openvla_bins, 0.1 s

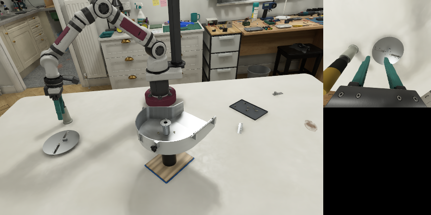R -440 29 922, -5 87 49, 23 49 -84, 42. Camera 613, -9 -83 -56

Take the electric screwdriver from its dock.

128 109 133 133 144 138 191
